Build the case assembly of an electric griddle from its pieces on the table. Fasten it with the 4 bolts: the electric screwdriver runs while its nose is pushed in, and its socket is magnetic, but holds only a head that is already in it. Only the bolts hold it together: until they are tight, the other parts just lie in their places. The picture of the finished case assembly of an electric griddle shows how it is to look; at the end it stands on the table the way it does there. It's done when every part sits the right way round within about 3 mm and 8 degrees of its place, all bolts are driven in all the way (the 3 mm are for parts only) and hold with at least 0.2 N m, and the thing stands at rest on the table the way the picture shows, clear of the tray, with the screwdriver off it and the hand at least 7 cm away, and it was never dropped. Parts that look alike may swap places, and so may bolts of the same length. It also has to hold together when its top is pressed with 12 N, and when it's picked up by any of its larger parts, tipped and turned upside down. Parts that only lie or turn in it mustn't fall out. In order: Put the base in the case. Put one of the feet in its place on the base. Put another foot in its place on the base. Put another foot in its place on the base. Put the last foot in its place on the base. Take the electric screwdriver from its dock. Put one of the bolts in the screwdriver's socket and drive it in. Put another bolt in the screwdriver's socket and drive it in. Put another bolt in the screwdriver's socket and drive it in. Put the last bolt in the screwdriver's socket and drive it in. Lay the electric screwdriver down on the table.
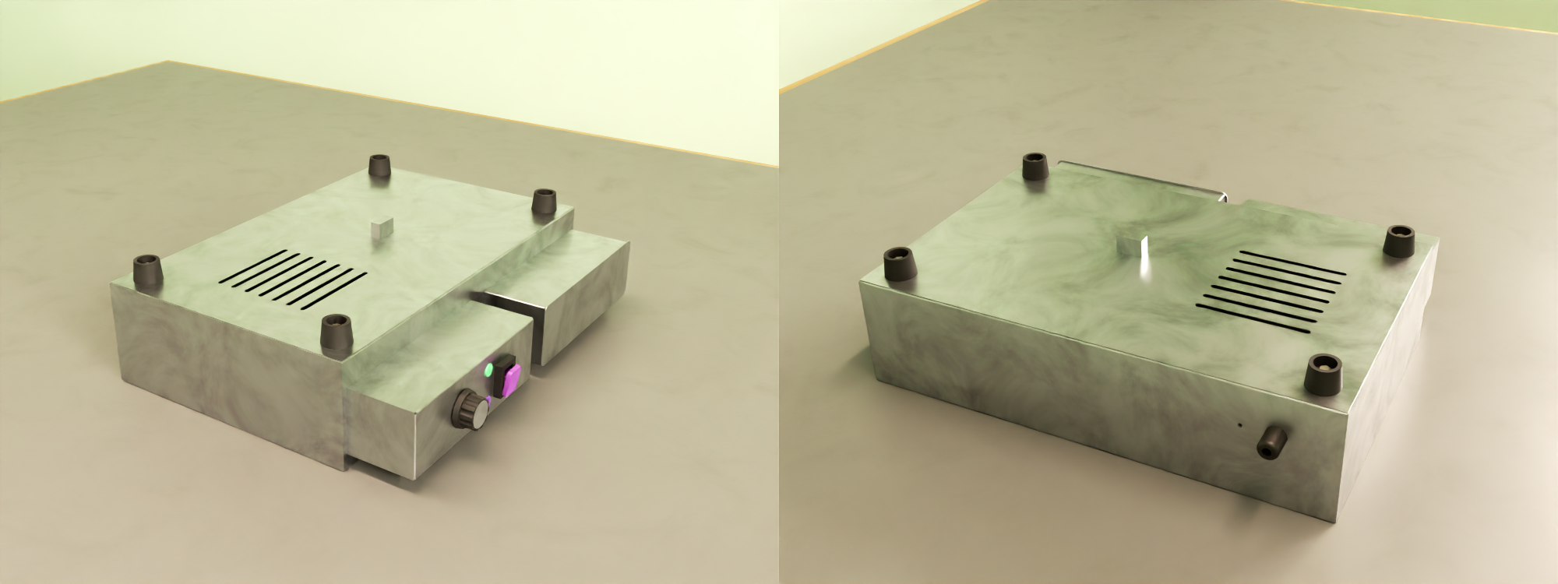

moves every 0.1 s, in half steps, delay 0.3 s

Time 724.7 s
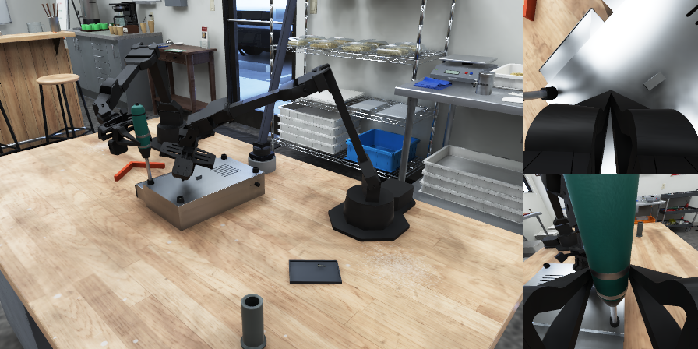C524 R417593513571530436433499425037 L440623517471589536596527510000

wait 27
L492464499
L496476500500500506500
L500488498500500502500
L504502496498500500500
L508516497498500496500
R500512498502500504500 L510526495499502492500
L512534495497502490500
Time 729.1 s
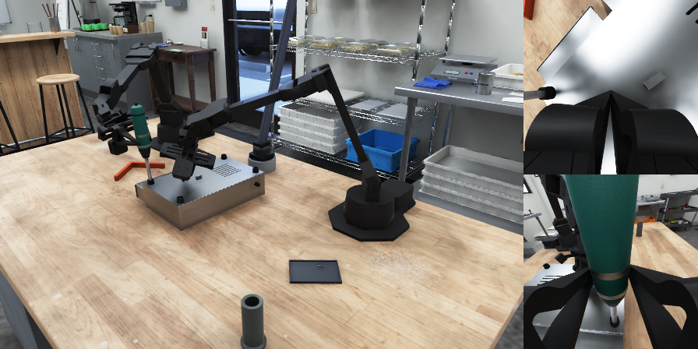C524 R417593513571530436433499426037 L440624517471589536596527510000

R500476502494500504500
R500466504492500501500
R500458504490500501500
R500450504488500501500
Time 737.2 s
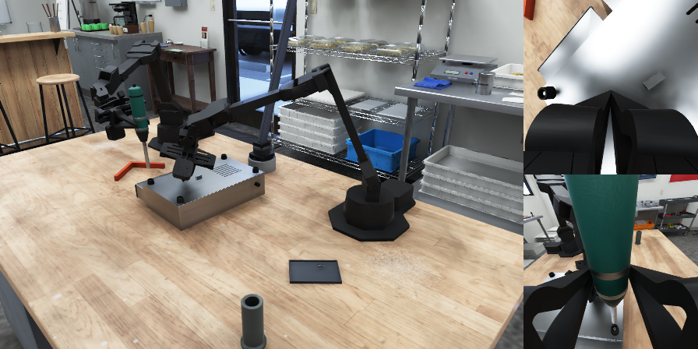C524 R418581513571528436434497425037 L440624517471589536596528510000

L490420471501492510505
L499426446500484506500
L511436417500478502500
L521448395500470500500
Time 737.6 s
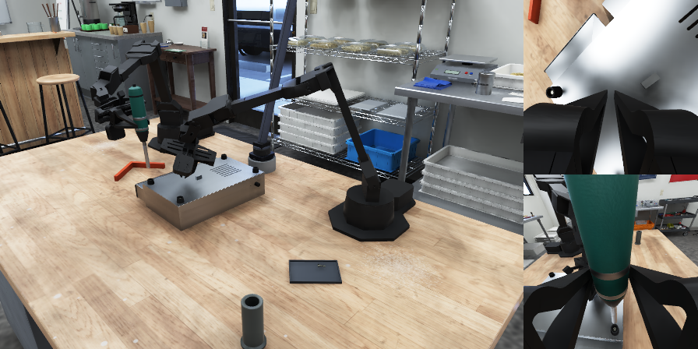C524 R418580513571528435434497425037 L441620517470588536595528510011

L532460380500466498503
L540468374498462496500
L546468375498462496500
L554468379498460496500
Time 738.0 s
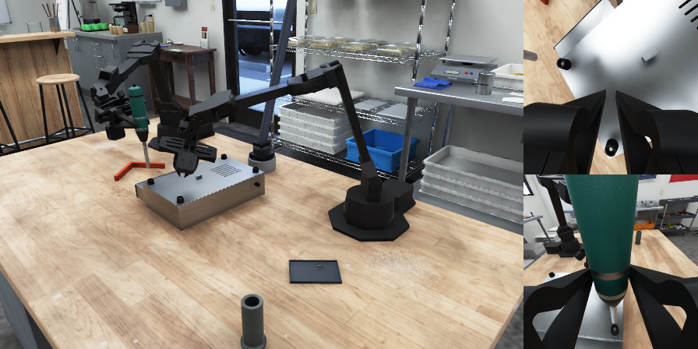C524 R418580513571528435434497425037 L443616505469589532594525521015

L560470384500460496503
L567474388500460496500
L573478390500460496500
L577482395498458496500
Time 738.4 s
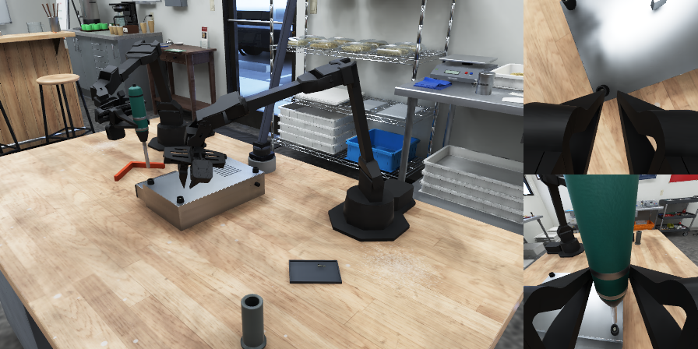C524 R418580513571528435434497425037 L450615486468591525589520541018

L581484397498458494500
L582486401498458494500
L586488405500458496504
L594494412500456496500
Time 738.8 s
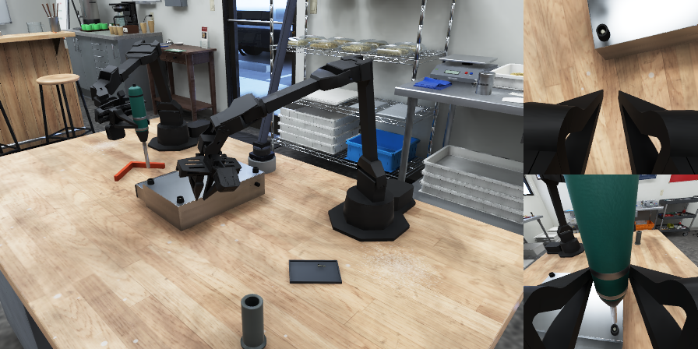C524 R418580513571528435434497425037 L462616469468593519579515560018

L601502418500456494500
L607512427500456494500
L608520433500456494503
L610524439500454494500
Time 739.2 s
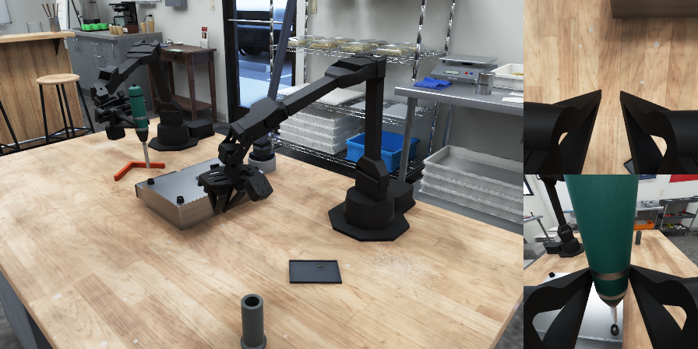C524 R418580513571528435434497425037 L476617454470595513564510576022

L612526447500454494500
L613528455500454494500
L615530461500452494504
L618532469503452492500
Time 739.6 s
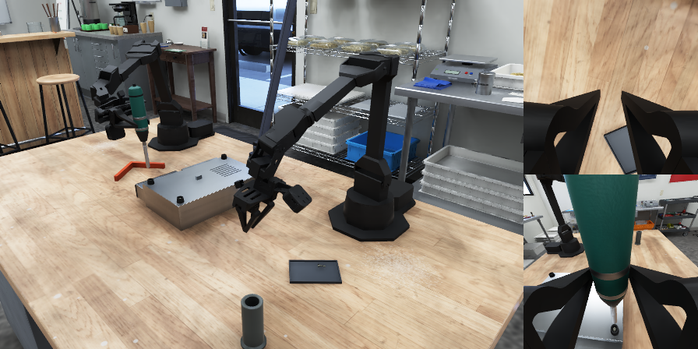C524 R418580513571528435434497425037 L493623444474596508544505590025

L622532478503452492500
L619530488503454492500
L609528495502456494500
L588524502502464496500
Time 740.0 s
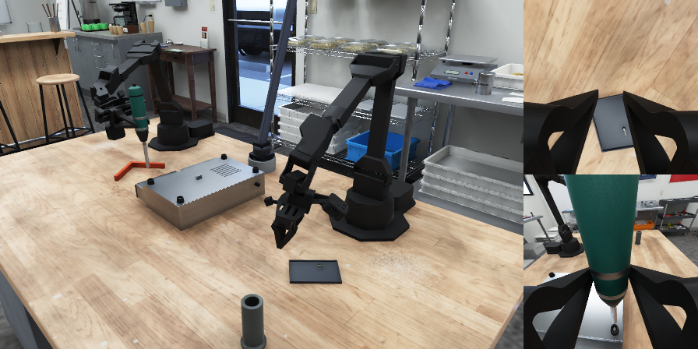C524 R418580513571528435434497425037 L512630439478597504520501598029

L566518504500472498504
L542508503498482498500
hold
L508496499
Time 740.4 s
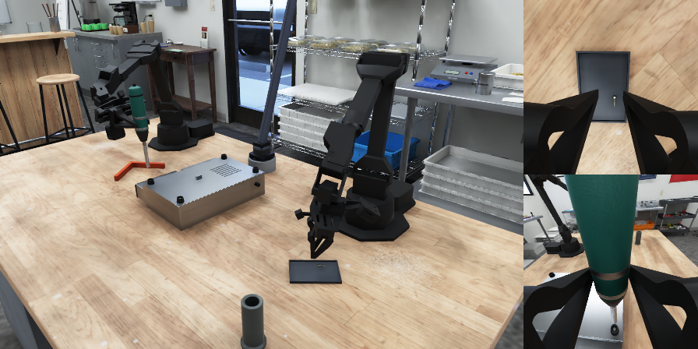C524 R418580513571528435434497425037 L529635439482598502497497600029

hold
hold
hold
L500492496498498502503
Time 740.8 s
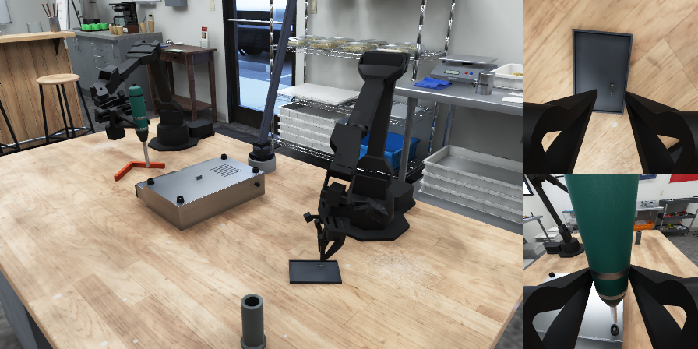C524 R418580513571528435434497425037 L533637440483599502492497600033

hold
L500492496498498502497
hold
hold
hold
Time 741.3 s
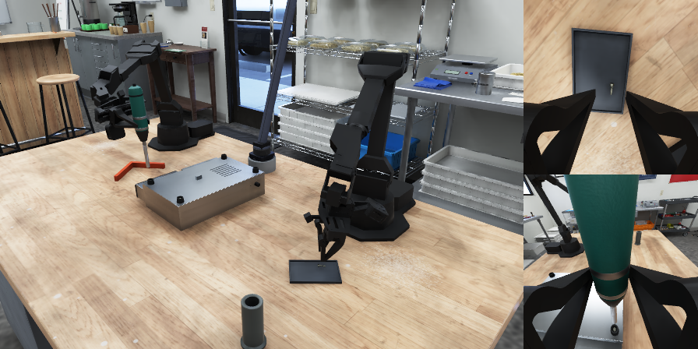C524 R418580513571528435434497425037 L533637440483599502492497600034

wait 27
L498496494496498502480
L498502496
L498514496
L498526500498500502500
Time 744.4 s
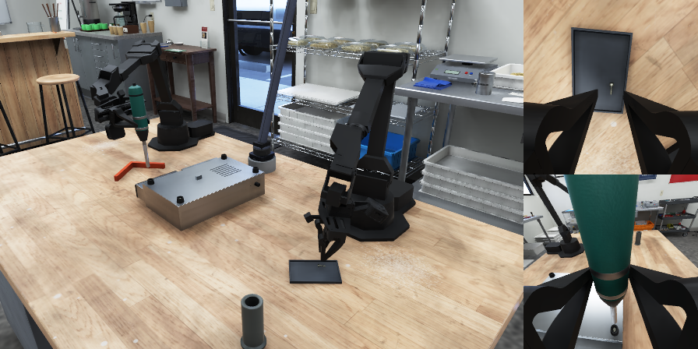C524 R418580514571528435434496425037 L533637440483599502492497600030

L498532502
L498530502
L498520500
L498512500
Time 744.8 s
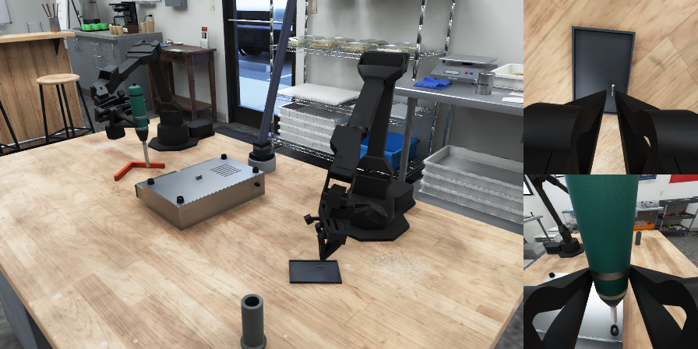C524 R418580514571528435434496425037 L533639439483598501491498600010

hold
hold
hold
hold
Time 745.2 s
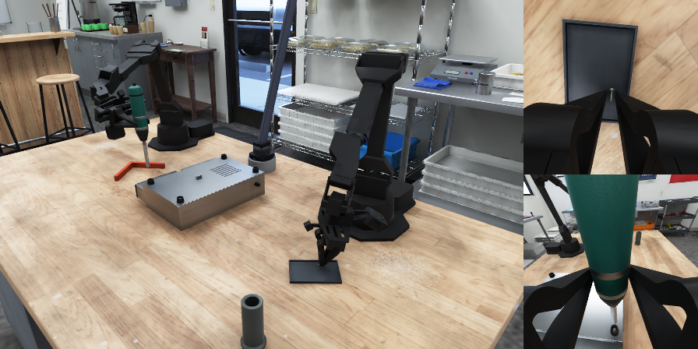C524 R418580514571528435434496425037 L533643440482598501491498600010

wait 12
L500500500
L502502498
L502504498
L504504498
hold
hold
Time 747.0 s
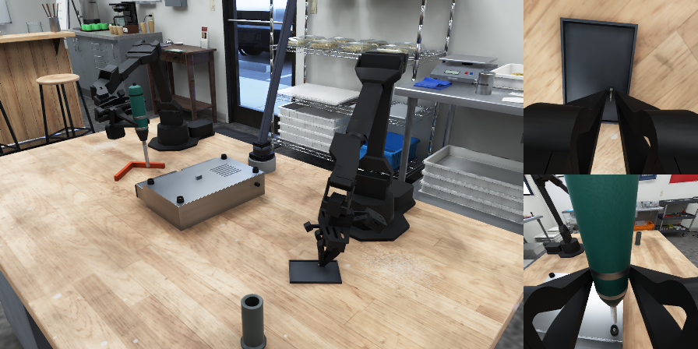C524 R418580514571528435434496425037 L533643440482598501492498600010

hold
L500500498500498500490
hold
hold
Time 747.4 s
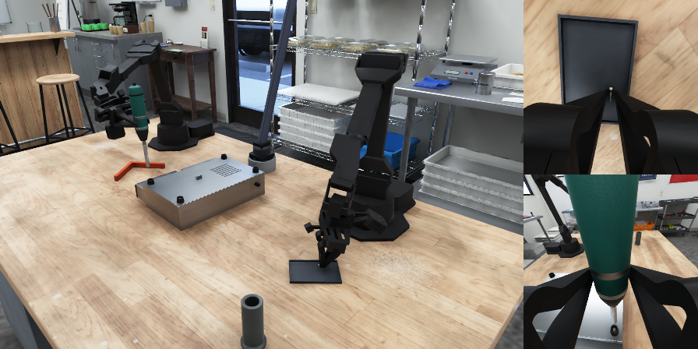C524 R418580514571528435434496425037 L533644440482598501492498600010

hold
hold
hold
hold
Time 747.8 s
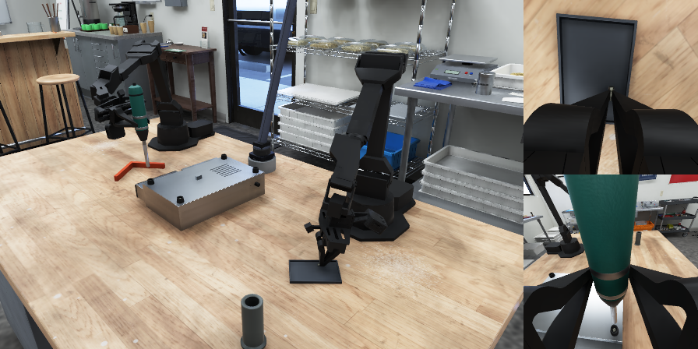C524 R418580514571528435434496425037 L533644440482598501492497600002

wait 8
R506438506 L500496496498500502500
R516434505486500499500 L499486490
R534428502486498499500 L495472486496498504500
R562422504486496501500 L491458487496500504500
R590414508486492501500 L481448491496504506500
R614408511486490501500 L468448506503512508500
R625400514486488501500 L450456525511522511500
R629396514484490501500 L427464547521532517500
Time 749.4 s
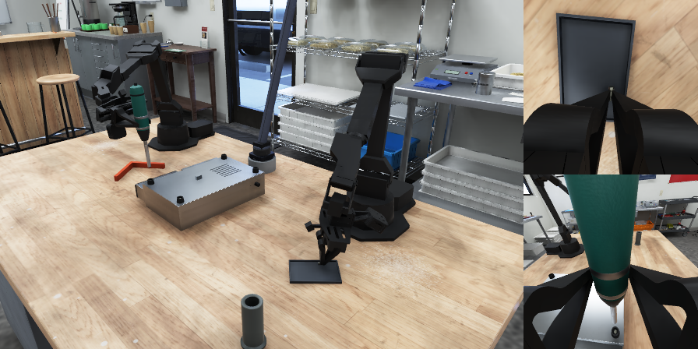C524 R420580513571528435433497425037 L533643440482598502492496600002

R629392516484490499500 L408472566527538522500
R627390522484492499500 L399480582532542526500
R626388528482492497500 L394480589536544528500
R624386536482492495500 L398476592536544530500
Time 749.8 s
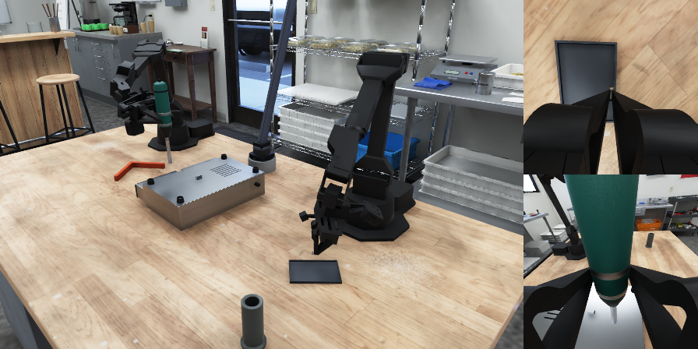C524 R437577513574530440438497422037 L528637444479597510501490599002

R624384542480492495500 L400470594536544532500
R615386545482492493500 L404466596536542534500
R603388545480492493500 L408464596538542536500
R580394541 L412458599538540536500
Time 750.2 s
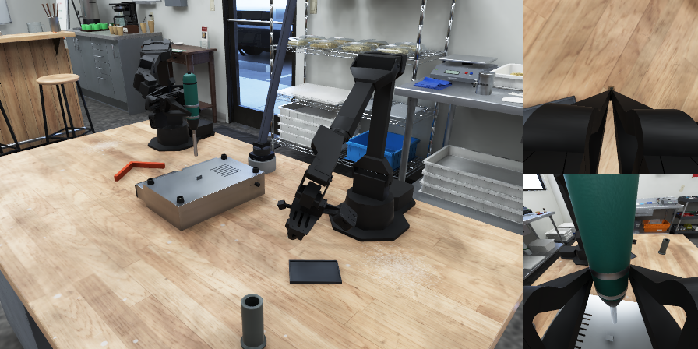C524 R457572515576531443441496419037 L514635458472590535527473592002

R554400533483496491500 L414454599538540538500
R526406526 L415448603537538542500
R509410519 L419446605539536545500
L423444607541534547500
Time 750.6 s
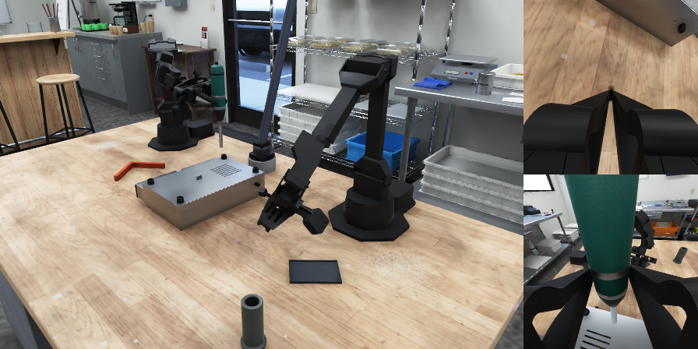C524 R474568520579530447446496416037 L500631474468574559553463576002

L427442608541532549500
L431436608541528551500
L433430608543526553500
L435428608545522555500
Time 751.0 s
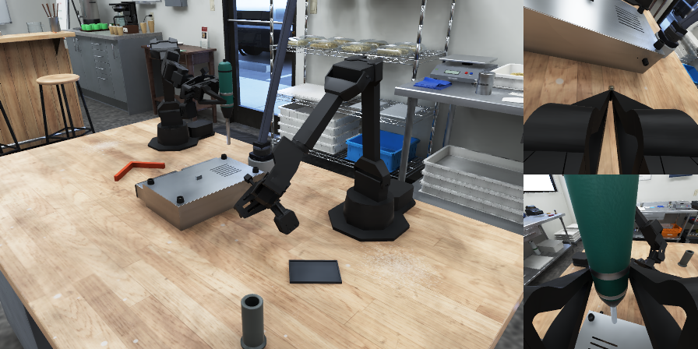C524 R478567522580529448446495416037 L489625491469553579576463554002

L437426606545520555500
L444428595543514551500
L453428579537510546500
L466430556528506538500
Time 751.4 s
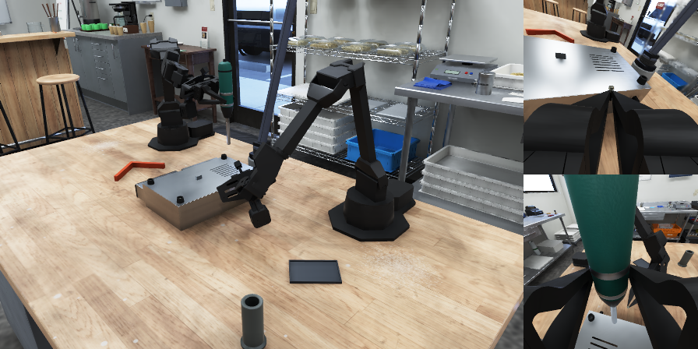C524 R478567522580529447446496416037 L479616508472525593591476534002

L478432537518504529500
L487444519511502519500
L494456508
L496464502503500508500
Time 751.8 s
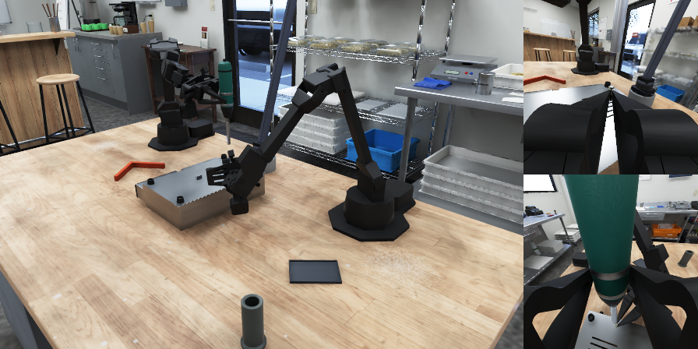C524 R478567522580529447446495416037 L472607522476500597597493524002

hold
hold
hold
hold
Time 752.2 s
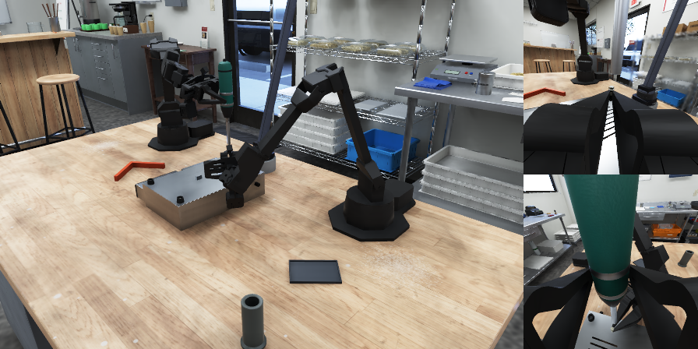C524 R478567522580529447446495416037 L471603524477494597597496523002

hold
hold
hold
hold
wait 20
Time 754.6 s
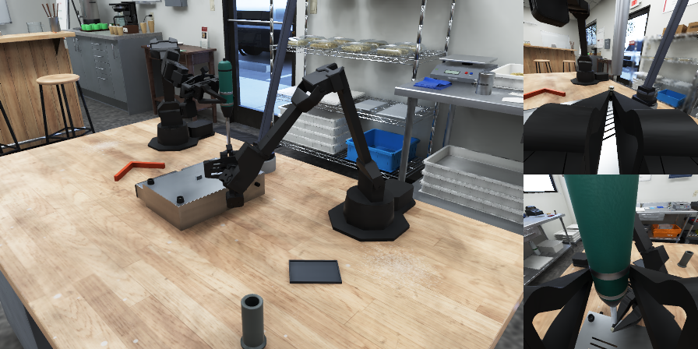C524 R478566522580529447446495416037 L471603524477494597597496523002

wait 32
L500472496
L503468490
L507464486
L509462481
L509466483
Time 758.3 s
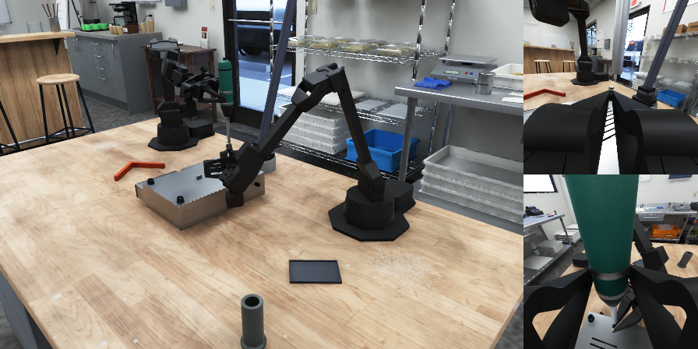C524 R478566522580528447446495416037 L471603524477494597597496523002

hold
hold
L504478498
hold
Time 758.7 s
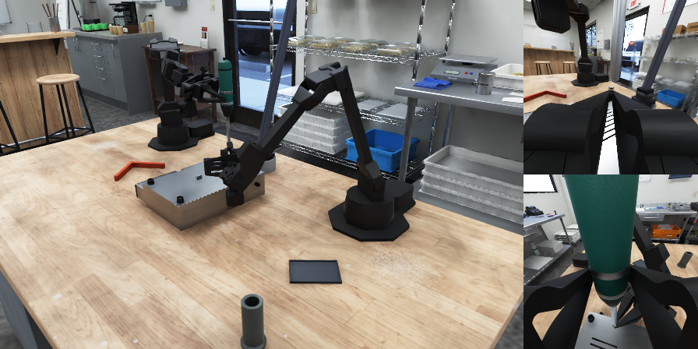C524 R478566522580528447446495416037 L472601522477493597597497523002

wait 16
L502478498
L502476498
L502474496
L502472496
hold
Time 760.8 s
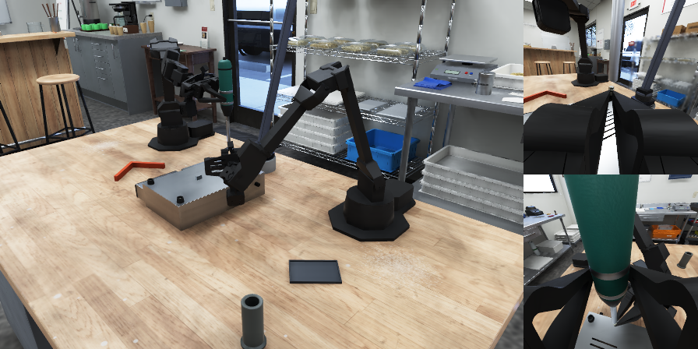C524 R478566522580528447446495416037 L472600521477493597597497523002

hold
hold
hold
hold
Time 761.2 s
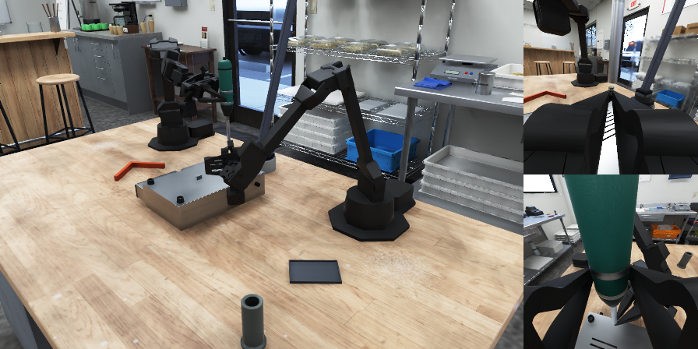C524 R478566522580528447446495416037 L473599521477493597597497523002

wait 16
L500474496
L500472496
L500468496
L500466494
L500466494
L498466494
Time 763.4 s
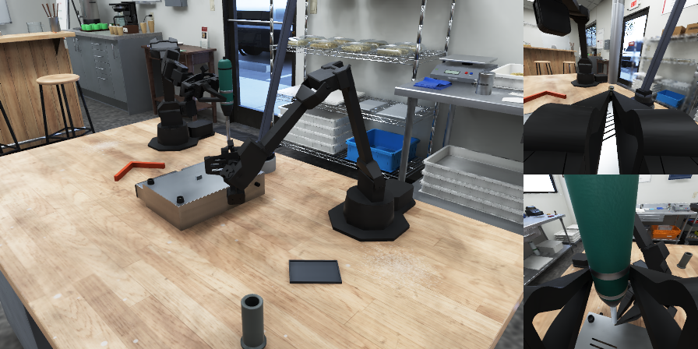C524 R478565522580528447446495416037 L473599521477493597597496523002

hold
hold
hold
hold
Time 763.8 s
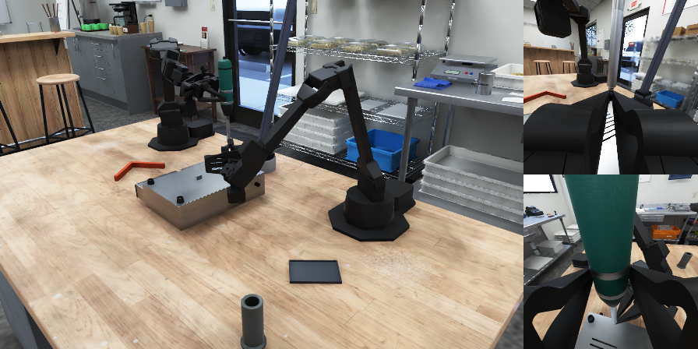C524 R478565522580528447446495416037 L473598521477494597597495523002

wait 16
L498474498
L498480500
L498482502
L498486502
hold
hold
hold
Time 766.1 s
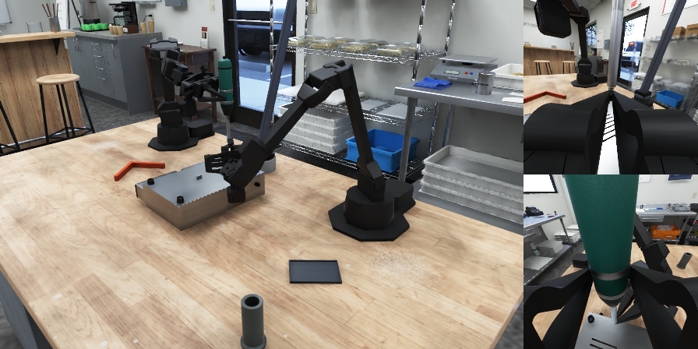C524 R478565522580528447446495416037 L473598521477494597597496523002

hold
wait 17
L498488504
hold
L498490504
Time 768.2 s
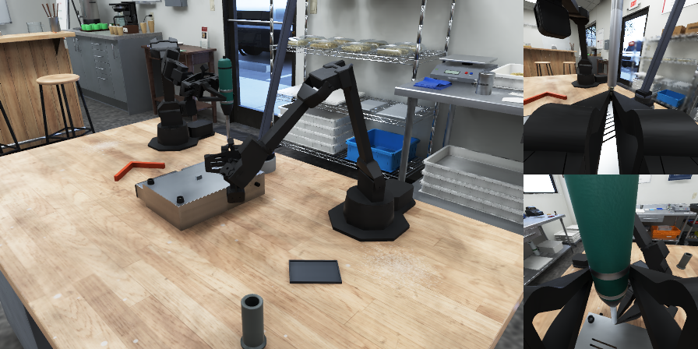C524 R478565522580528447446495416037 L473598521477494597597497523002

hold
L500490504
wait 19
L498486502
L498480502
L498474500
L498470500
L498466500
hold
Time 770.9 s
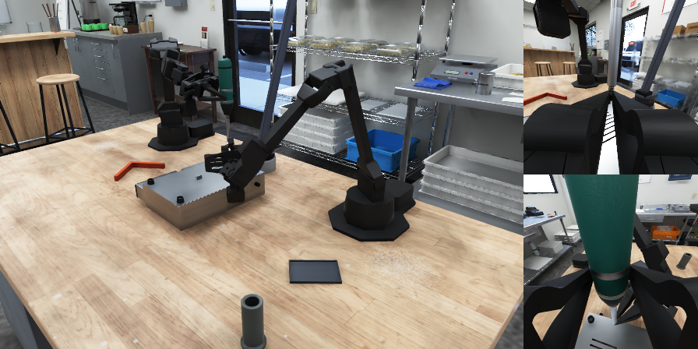C524 R478565522580528447446494416037 L473598521477494597597497523002

hold
hold
hold
hold
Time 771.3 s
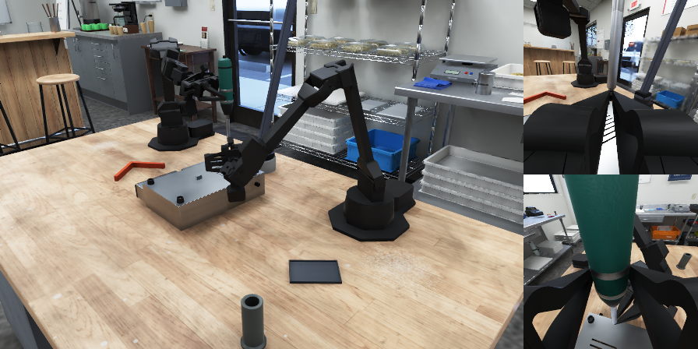C524 R478565522580528447446494416037 L473597521477493597597496523002

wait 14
L496476498499500508520
R497436512
R497438512 L496478498
R497440510 L498480498500500506500
L498482498
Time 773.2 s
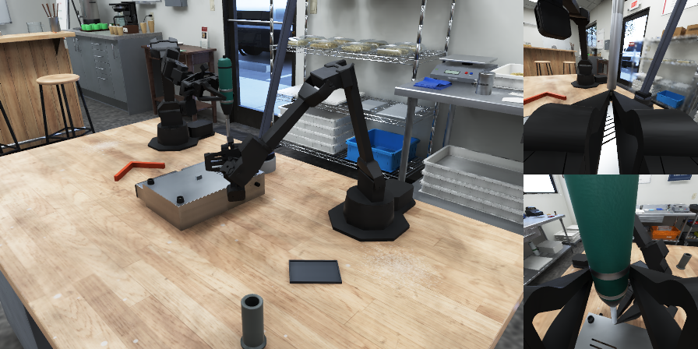C524 R478565522580528447446494416037 L473597521477493597597496523005

R495442508490502493500 L498484498
hold
hold
hold
hold
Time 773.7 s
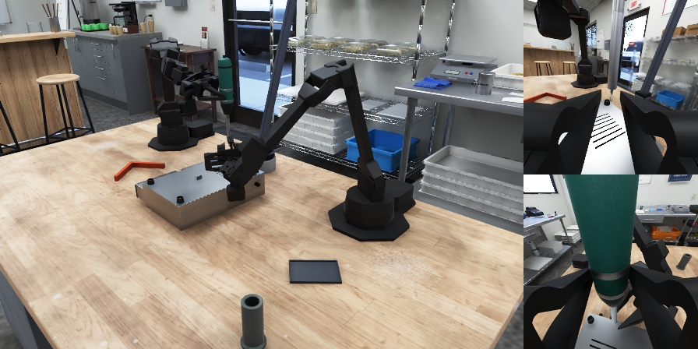C524 R478564522580527447446494416037 L473597521477494597597496523022

hold
hold
hold
hold
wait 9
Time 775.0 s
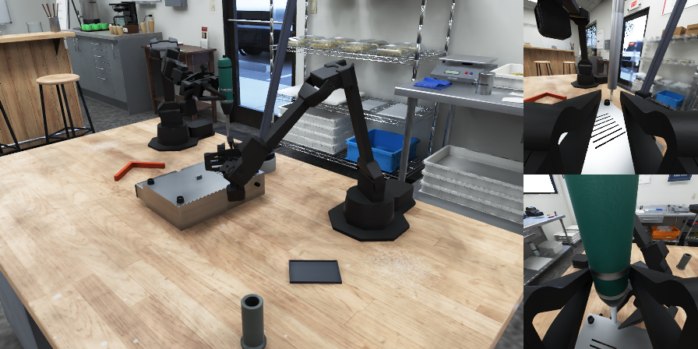C524 R478564522580527447446494416037 L473597521477494597597496523022

hold
hold
hold
hold
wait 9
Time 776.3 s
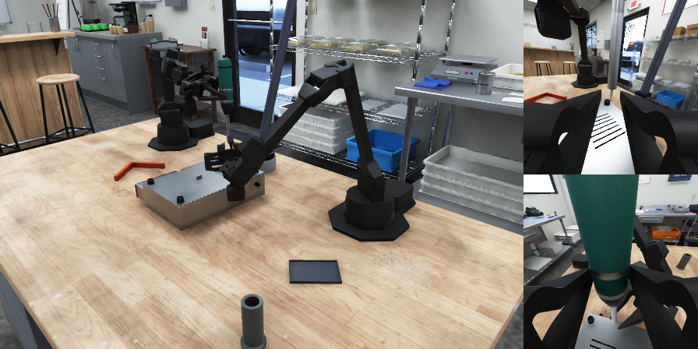C524 R478564522580527447446494416037 L473597521477494597597496523022

hold
hold
hold
hold
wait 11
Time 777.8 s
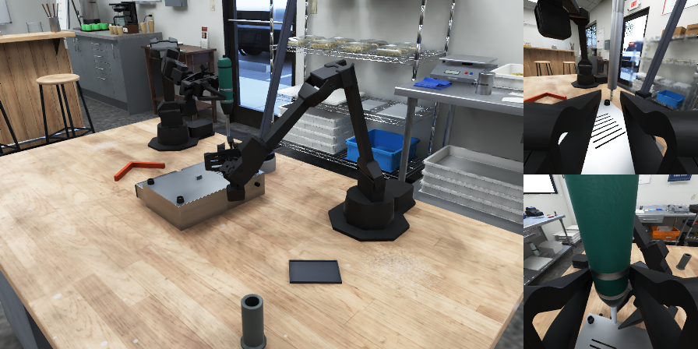C524 R478564522580527447446494416037 L473597521477494597597496523022

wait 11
L498484496502500506505
L499486492
L499488484500500506515
L500490474
R499442510 L502490466500498504517
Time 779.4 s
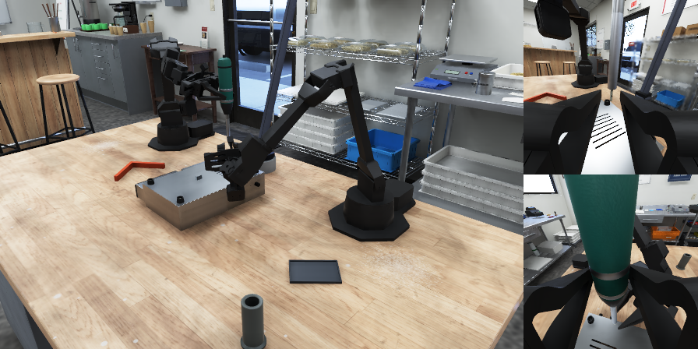C524 R478564522580527447446494416037 L473596521477494597597496523022

R509440515490498493500 L505490458
R525442524490494493500 L511490459500500506517
R546454535492488495500 L522492467498504506500
R565470544494484496500 L537496484496508506505
